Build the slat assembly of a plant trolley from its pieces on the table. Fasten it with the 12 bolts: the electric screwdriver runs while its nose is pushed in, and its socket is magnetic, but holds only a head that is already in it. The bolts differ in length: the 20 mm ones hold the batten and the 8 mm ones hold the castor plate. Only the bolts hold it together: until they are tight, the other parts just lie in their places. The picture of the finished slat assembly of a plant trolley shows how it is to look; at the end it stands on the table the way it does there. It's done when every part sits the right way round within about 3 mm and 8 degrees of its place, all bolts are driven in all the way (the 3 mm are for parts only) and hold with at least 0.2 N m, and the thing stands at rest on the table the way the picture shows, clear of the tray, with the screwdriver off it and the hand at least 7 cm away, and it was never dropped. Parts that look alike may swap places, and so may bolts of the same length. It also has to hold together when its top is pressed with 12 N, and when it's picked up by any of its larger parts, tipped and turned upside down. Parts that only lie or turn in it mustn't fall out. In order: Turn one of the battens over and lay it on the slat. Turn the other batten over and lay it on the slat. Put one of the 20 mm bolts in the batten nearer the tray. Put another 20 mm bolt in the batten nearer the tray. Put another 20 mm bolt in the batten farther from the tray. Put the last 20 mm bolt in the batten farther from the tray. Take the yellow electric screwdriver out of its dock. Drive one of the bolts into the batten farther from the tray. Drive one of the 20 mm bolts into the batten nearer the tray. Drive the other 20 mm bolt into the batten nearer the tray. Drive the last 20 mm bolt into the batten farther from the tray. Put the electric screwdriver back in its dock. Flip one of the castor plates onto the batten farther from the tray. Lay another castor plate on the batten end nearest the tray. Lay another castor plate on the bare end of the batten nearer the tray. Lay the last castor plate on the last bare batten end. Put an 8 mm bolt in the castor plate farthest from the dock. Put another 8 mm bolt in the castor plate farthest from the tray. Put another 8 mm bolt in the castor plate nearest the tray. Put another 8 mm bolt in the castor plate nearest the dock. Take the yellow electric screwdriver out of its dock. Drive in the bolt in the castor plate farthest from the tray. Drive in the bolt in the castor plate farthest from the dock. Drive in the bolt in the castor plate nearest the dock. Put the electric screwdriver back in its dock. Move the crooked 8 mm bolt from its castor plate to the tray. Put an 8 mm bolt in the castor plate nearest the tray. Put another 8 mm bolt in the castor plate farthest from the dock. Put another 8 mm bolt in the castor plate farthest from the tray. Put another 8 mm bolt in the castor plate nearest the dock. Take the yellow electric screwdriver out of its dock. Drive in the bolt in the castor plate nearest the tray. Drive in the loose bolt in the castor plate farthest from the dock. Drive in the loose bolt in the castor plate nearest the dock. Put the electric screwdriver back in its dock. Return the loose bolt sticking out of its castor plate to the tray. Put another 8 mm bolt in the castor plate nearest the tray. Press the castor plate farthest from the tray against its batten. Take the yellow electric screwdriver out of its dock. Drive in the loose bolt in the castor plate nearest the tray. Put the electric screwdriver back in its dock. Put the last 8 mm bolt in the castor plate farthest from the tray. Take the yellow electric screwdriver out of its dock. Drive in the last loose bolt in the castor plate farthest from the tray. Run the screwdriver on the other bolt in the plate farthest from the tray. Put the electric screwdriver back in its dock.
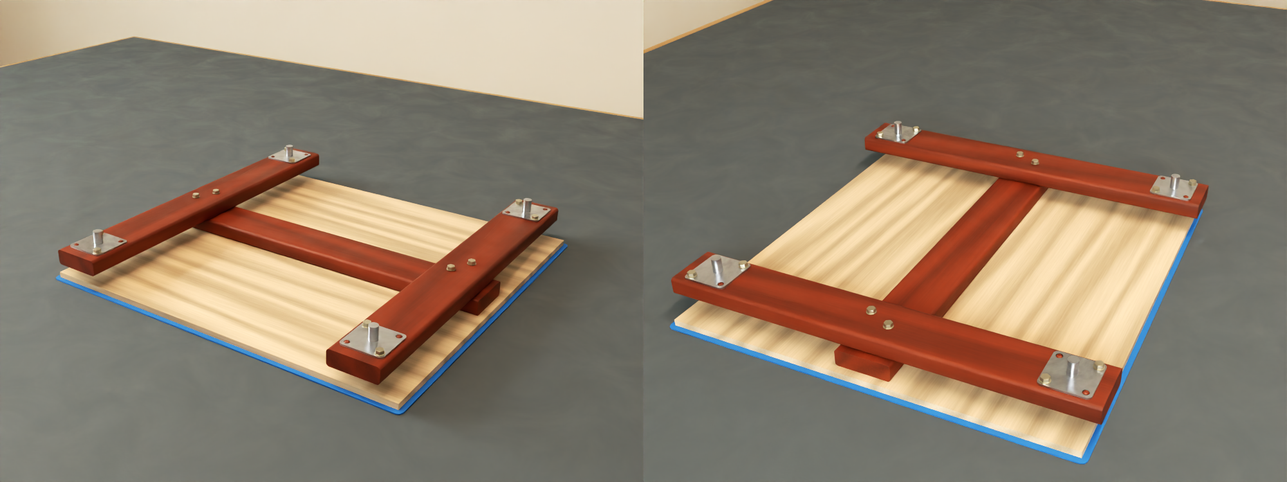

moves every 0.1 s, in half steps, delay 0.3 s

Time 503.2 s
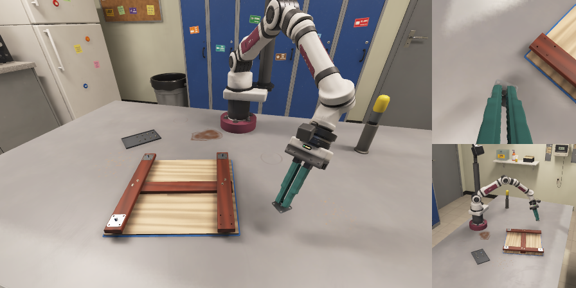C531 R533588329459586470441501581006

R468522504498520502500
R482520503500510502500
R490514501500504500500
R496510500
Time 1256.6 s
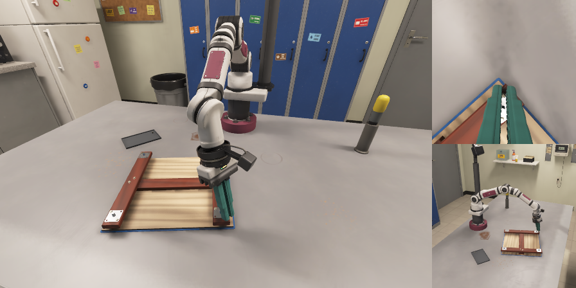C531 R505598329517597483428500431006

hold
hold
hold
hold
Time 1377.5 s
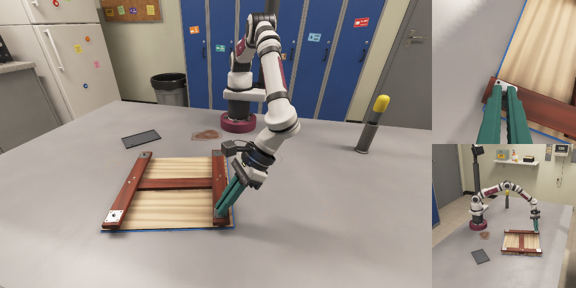C531 R500598333450585485472500596006

hold
hold
hold
hold
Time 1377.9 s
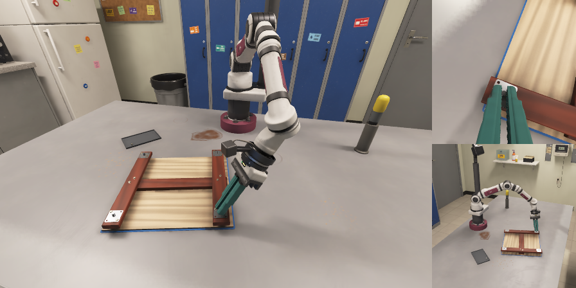C531 R500598333450585485472500596006

hold
hold
hold
hold
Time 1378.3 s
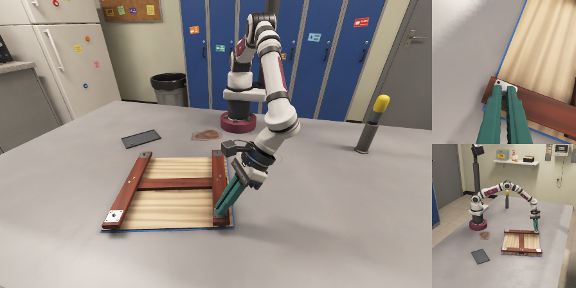C531 R500598333450585485472500596006

hold
hold
hold
hold
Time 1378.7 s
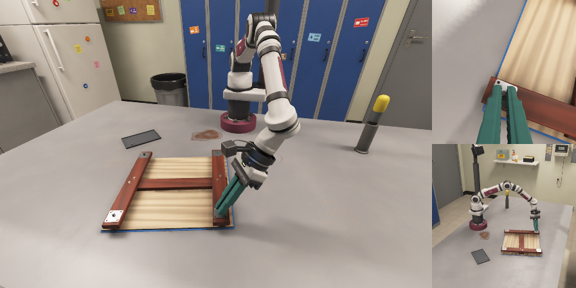C531 R500598333450585485472500596006

hold
hold
hold
hold
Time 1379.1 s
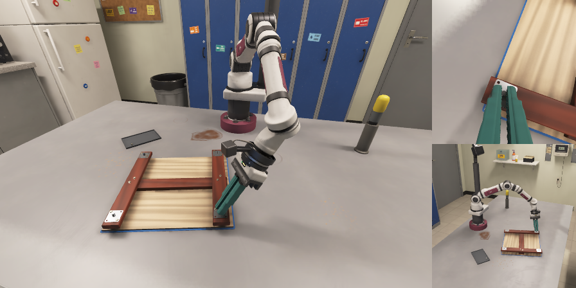C531 R500598333450585485472500596006

hold
hold
hold
hold
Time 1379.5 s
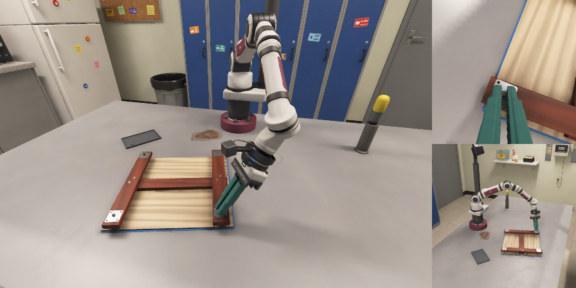C531 R500598333450585485472500596006

hold
hold
hold
hold
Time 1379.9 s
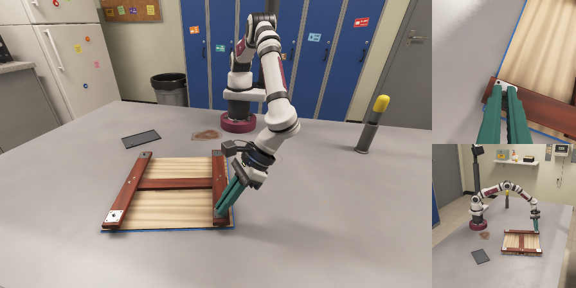C531 R500598333450585485472500596006

hold
hold
hold
hold
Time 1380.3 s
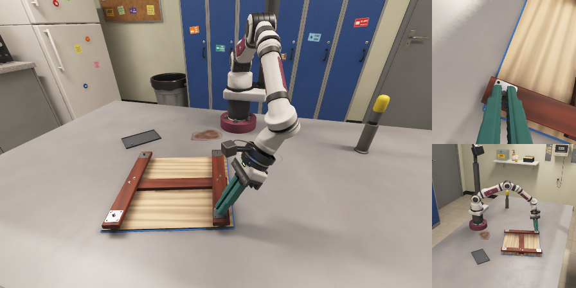C531 R500598333450585485472500596006

hold
hold
hold
hold
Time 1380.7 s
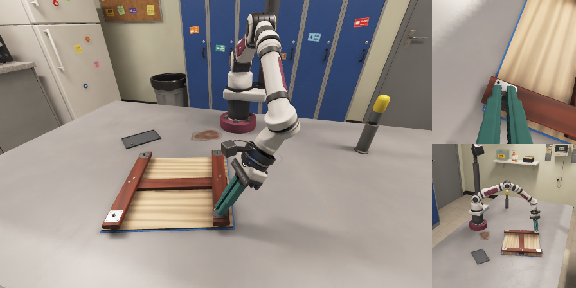C531 R500598333450585485472500596006

hold
hold
R500502498500500500514
R500504496500498500508
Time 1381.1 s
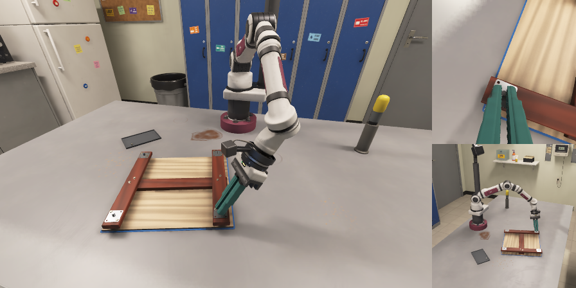C531 R500598333450585485472500596006

hold
hold
hold
R500498502
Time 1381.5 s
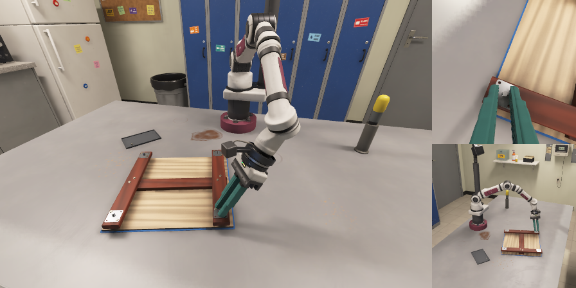C531 R500598333450585485471500596014

R500494502
R500490500
R500484498
R500482498
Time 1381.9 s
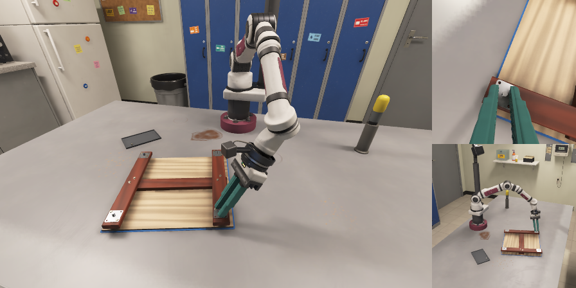C531 R500598333450585485471500596014

R500482500
R500484502
R500490502
R500496500
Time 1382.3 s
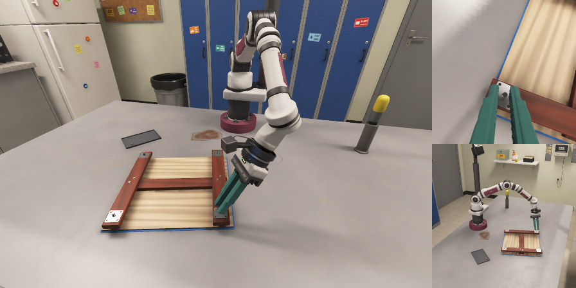C531 R500594333450585485471500596014

R500498500
hold
hold
hold
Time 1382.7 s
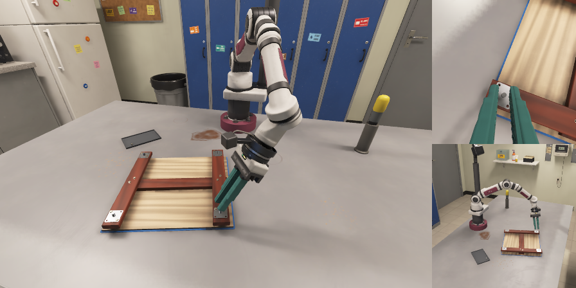C531 R500593333450585485471500596014

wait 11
R500498500498504498505
R500496500494508496500
R500494500490516495511
R498492502487524493500
R498488502483534491505
R498486502477544490500
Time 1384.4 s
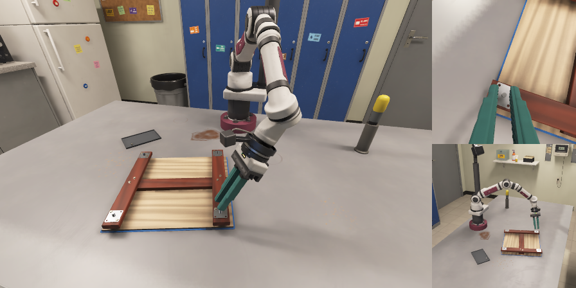C531 R500592333451585484475503597022

R500486502473550488506
R500486502473554486500
R498486502473556484500
R498486502473556486500
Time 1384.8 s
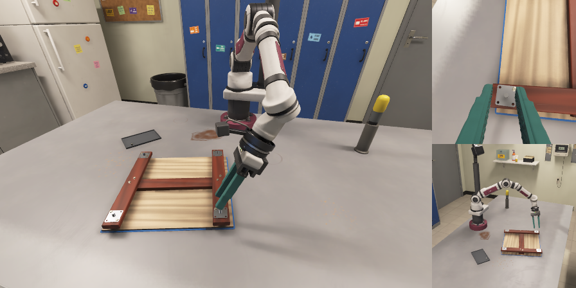C531 R500589333453587485508521597036

R498486502473556486500
R498488500475556486500
R496490500475556486500
R496490502475558486500
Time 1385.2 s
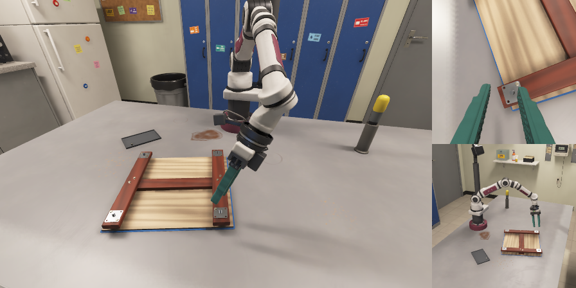C531 R500586334456589486549537579036

R498492504477558486500
R498492502477558486500
R498494502477558488500
R498494502479558487500
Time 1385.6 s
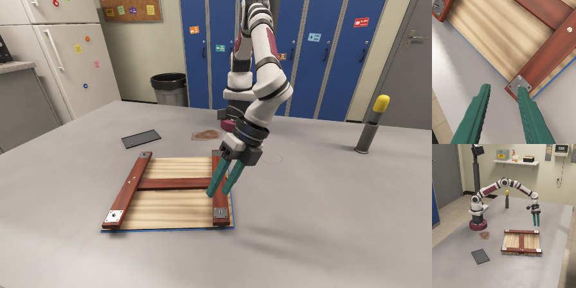C531 R499584334460591487580541543036

R498494500479558485500
R500496500479558485500
R500498502481558487500
R498498502481558487500
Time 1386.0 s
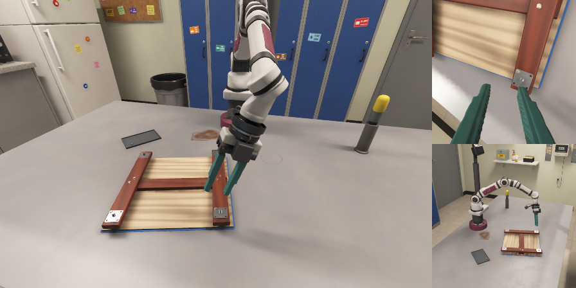C531 R498583334464593489593536498036

R498500502481560487500
R498500502483560487500
R498500500487546489500
R500500500494522494500
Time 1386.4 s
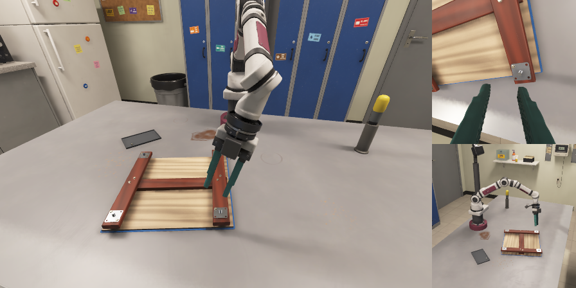C531 R498582335468594490585524454036

hold
hold
hold
hold
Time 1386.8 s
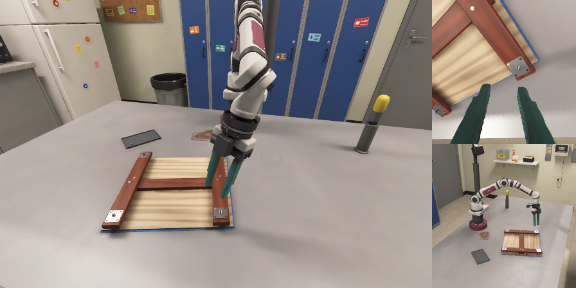C531 R498582335470595491574517435036

R500500500496516496500
R500502502489540493500
R500504504487556489500
R500504504485562487500
R498504502487562487500
R498506502487560489500
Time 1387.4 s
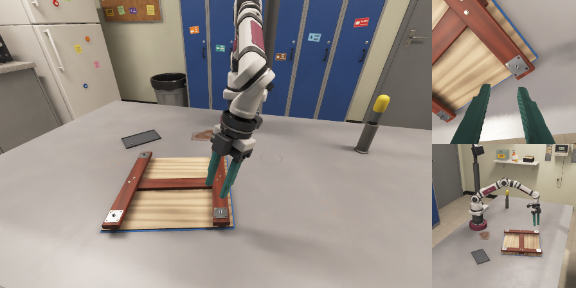C531 R498583335472596492561511422036

R498508502489560489500
R498508502489562489500
R498508502491562489500
R500508502491562489500
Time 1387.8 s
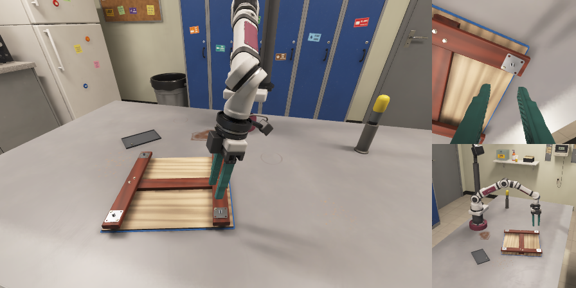C531 R498584336477597494526500403036

R500510502491562489500
R500512502493562488500
R498514502493562490500
R500514500495562490500
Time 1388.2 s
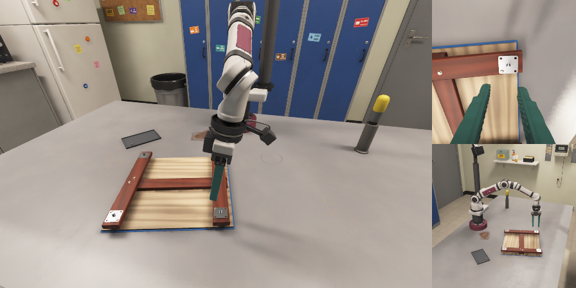C531 R497585336483598496479493402036

R500514500495562490500
R498514500497562490500
R498514502497562490500
R500516504497560490500
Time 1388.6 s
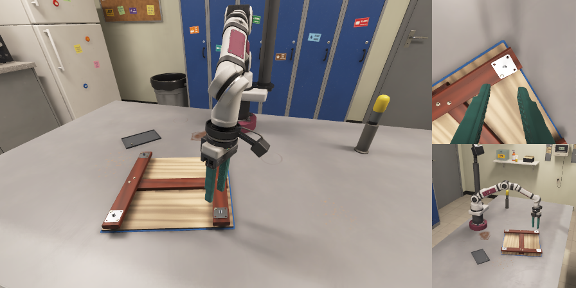C531 R498589337490599499432492427036

R498516504499552492500
R498514502500544494500
R500510500500532496500
R502508500500520496500
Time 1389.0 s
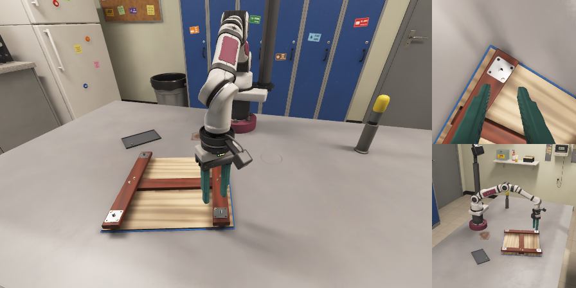C531 R497591337496600500409496459036

R502504500500512498500
R500502500
hold
hold
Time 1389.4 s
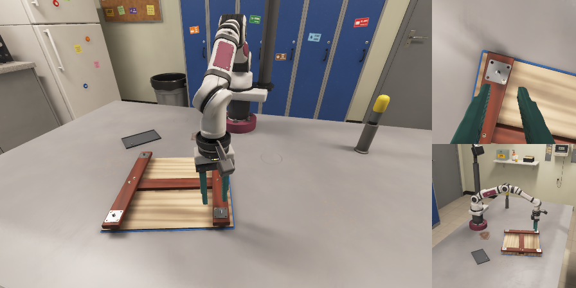C531 R497594338500600500401500484036

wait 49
R500500500502500500474
R500504500502492500500
R500510500500482500500
R502512500498476500500
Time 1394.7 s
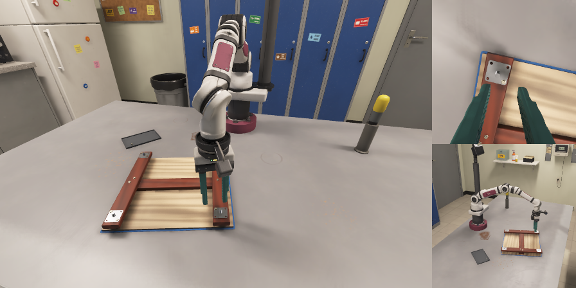C531 R497594338500600500401500486036

R500510498500478500500
R500510498500480500500
R500510500500484500500
R500510500
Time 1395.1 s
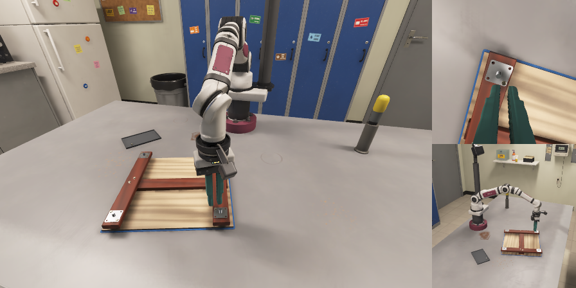C531 R498596337500600501404500473010

R498510500
R498506500
R500504500
hold
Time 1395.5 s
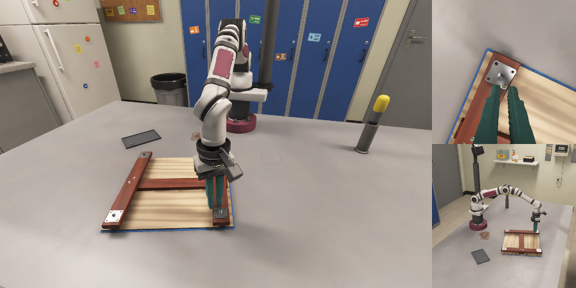C531 R497598337500600501407500464010

R500502500
R500502500
hold
R502502500
